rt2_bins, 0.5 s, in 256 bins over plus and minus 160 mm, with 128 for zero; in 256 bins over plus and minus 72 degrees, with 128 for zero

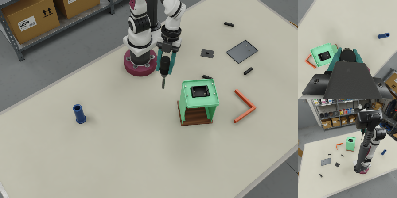R 316 -117 1128, 16 -26 -95, -83 -55 2, 35. Camera 899 -643 2135, -43 33 -84, 61 79 0

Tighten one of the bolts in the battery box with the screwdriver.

0 182 203 121 126 127 179 255
